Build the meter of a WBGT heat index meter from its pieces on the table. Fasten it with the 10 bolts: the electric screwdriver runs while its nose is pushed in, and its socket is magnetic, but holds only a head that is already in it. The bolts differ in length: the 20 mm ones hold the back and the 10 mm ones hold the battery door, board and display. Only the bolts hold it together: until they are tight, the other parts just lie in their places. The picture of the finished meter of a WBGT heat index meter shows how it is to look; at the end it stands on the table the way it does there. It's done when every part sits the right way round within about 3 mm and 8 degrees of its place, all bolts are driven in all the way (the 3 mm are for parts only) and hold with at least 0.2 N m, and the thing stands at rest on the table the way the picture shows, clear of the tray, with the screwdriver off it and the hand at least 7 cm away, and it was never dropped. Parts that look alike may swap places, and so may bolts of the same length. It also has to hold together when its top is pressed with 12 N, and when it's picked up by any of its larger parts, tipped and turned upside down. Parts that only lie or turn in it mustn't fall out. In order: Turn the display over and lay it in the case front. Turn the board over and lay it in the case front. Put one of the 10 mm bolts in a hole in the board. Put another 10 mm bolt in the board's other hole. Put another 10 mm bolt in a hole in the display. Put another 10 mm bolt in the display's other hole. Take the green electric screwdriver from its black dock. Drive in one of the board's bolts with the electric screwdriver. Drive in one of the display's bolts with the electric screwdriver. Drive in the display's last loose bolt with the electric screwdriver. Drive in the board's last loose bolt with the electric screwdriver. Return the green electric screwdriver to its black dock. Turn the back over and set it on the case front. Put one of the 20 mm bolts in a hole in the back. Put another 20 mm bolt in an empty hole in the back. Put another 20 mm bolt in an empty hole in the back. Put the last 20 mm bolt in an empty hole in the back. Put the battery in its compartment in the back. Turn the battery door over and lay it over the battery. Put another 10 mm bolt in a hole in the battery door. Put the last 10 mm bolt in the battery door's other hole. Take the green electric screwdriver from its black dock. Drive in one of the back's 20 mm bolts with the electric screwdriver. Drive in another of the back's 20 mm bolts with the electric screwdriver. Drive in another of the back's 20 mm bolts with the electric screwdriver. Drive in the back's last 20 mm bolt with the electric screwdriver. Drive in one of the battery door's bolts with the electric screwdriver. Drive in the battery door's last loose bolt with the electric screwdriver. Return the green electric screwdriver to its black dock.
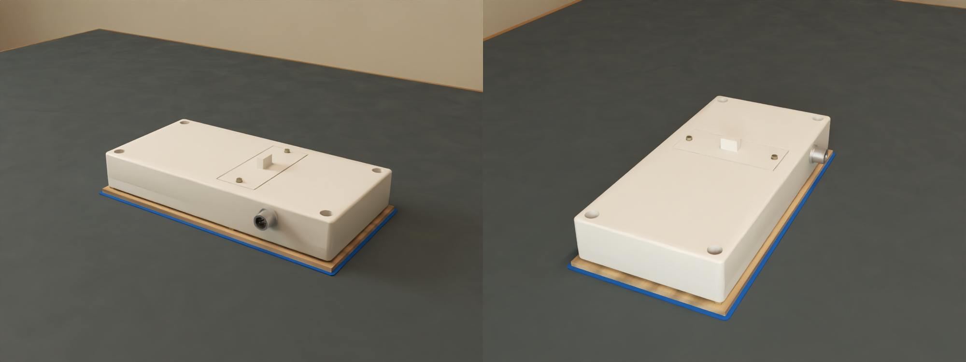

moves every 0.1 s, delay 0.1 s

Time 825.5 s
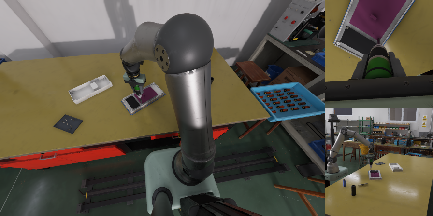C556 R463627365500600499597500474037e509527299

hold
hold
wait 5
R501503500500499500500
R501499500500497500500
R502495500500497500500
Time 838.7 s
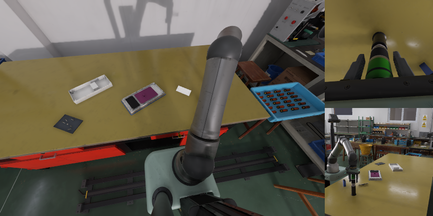C556 R593629410499600500529501404056e548549334

R499494500
R499485500
R499475500
R499468501
R500464500
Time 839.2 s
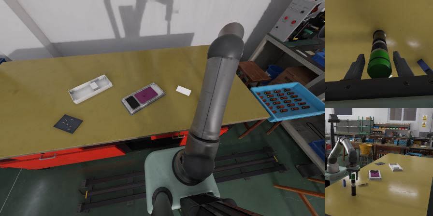C556 R592622410499600501529501404056e548547333

R501465498
R501468498
R500473500
R500482501
hold
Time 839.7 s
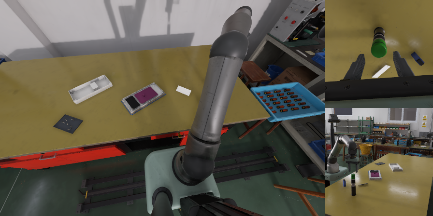C556 R592604410499600501529501404056e549545330

hold
hold
hold
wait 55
B500502500
B500507500
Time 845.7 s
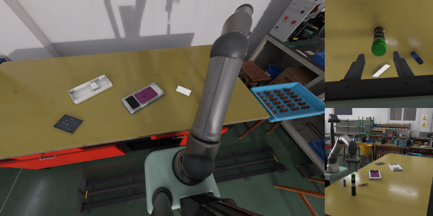C556 R592604410499600500529501404056e548545331

B500514500
B500521500
B501528500
B501535501
B500542501
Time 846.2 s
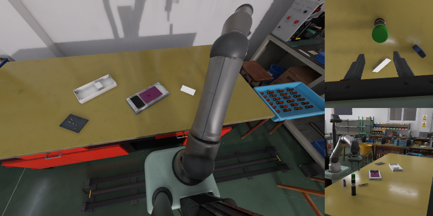C556 R592604410499600500529501404056e548545330

B500548500
B500553500
B500557501
B500561501
B501564501
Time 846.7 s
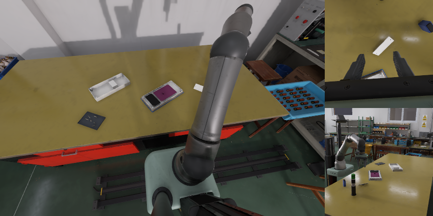C556 R592604410499600500529501404056e552545331

B501567501
R500500500 B500569501
B500571500
B501571500
B501571501
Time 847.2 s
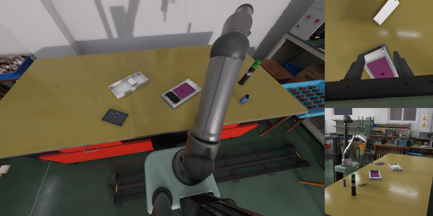C556 R592604410499600500529501404056e553545331

B500570501
B501568501
B501565501
B500562501
B501558500
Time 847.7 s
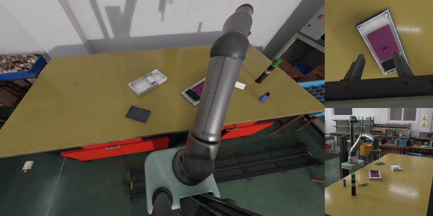C556 R592604410499600500529501404056e552545331

B501553500
B500548500
B501543501
B501537501
B500530500
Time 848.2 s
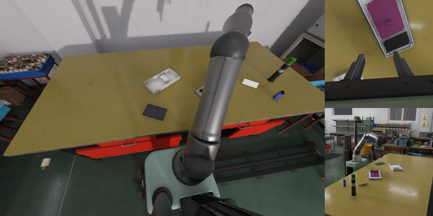C556 R592604410499600500529501404056e551545331

B500523500
B500516500
B500509500
hold
hold
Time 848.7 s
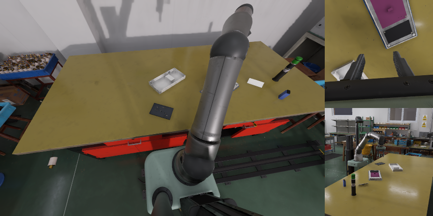C556 R592604410499600500529501404056e549545330

hold
hold
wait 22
R497501501500501500500
R488504503499505499500
R477509506498510498500
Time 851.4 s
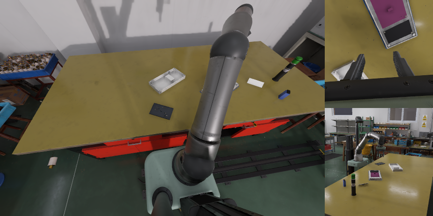C556 R592604410499600500528501404056e548545331

R466514510498514497500
R459518512497518497500
R456519512497519497500
R456520512497519496500
R456520511498519496500
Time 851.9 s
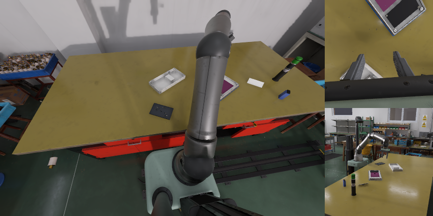C556 R573612415503600495501495400056e537547334

R456520512498519496500
R456520512498519495500
R456521513498519495500
R456520512499519495500
R457519512499519495500
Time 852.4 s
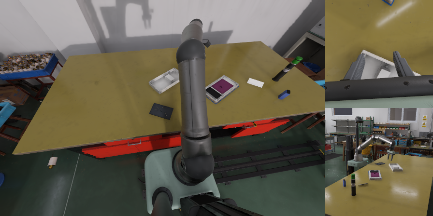C556 R548623421509599489464493407056e523555341

R456519513499519494500
R456520514499519494500
R457521512499518494500
R461523509500517495500
R472526506500512496500
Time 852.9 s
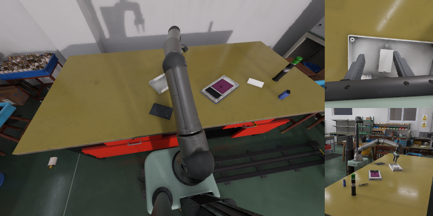C556 R524633428515597482433497426056e511571349

R484528503500507498500
R494527501500504499500
R499521499
R500511499
hold
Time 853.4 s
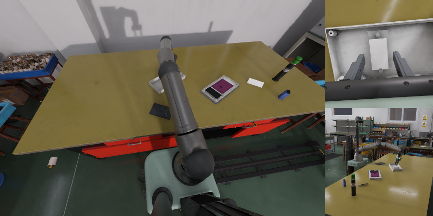C556 R516647430517596480423500436056e507581352

hold
hold
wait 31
R501505499
R503513498500501500500
R504518496
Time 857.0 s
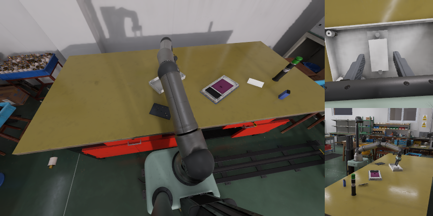C556 R516649429517597480424500435056e507580352

R503519495
R503516495
R503511497
R502506498
R501503499
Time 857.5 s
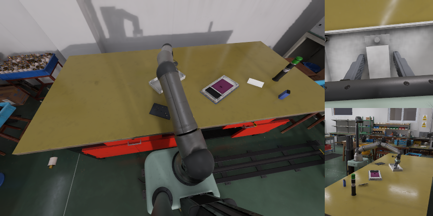C556 R518657427517596480423500436056e505581351

hold
R500500500500500500460
R500500500500500500460
R500500500500500500460
R500500500500500500490
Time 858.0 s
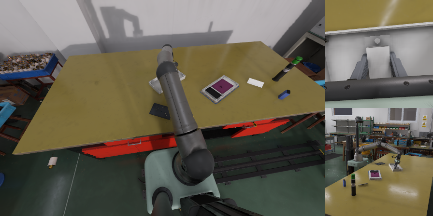C556 R518658427517597480423500436040e505580351

R500500500500500500490
R500500500500500500490
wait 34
R500499500
R500492500
R500482500500500501500
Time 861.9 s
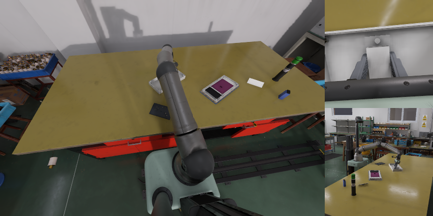C556 R518658427517596480423500436040e505580351

R500468499500497506500
R502459498499494512500
R505459497499490520500
R506464496500486528500
R508470495503484532500
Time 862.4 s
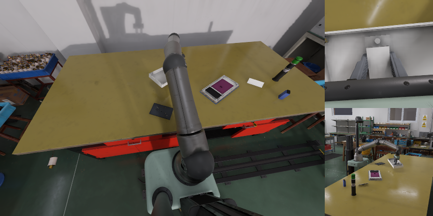C556 R519640426497598480434483427040e513571349

R508475494504484533500
R507481494506485532500
R508487495508485532500
R508491494510486533500
R509496494511488533500
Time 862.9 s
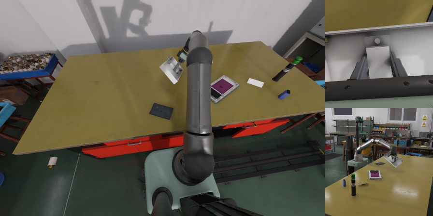C556 R524630423447583482476465409040e535563347

R509499494512489532500
R509502494514490532500
R510508494515492531500
R511513494514494529500e531530506
R509519497511496523500
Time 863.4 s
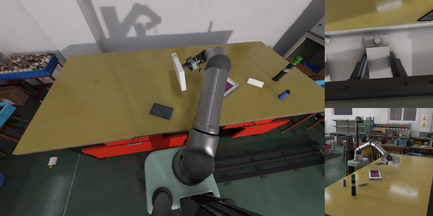C556 R529632420411544485511487401040e556571348

R506523499507498515500
R504524499503500507500
R501522498501500503500
R500513499
R500505500
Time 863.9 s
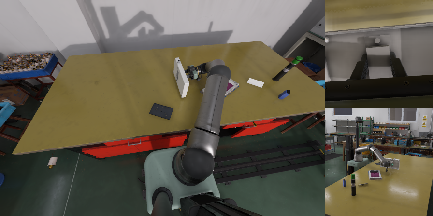C556 R532644419405526486515500401040e564584351

hold
hold
hold
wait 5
R500501500
R499503500
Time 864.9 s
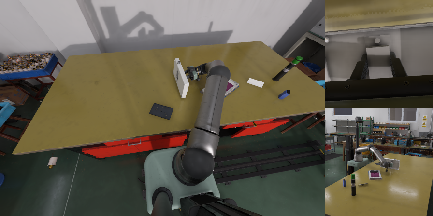C556 R532645419405527486515500401040e564585351

R499504500
R499504500
R500504500
R500504500
R499503500
